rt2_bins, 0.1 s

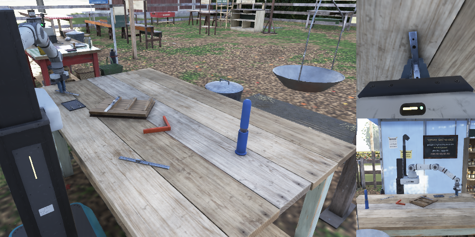R 718 -304 21, 0 0 -100, 46 -89 0, 15. Base. Camera -1024 8 578, 73 -53 -44, -59 -81 0

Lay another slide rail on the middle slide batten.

0 124 126 134 128 128 125 254 128 128 128
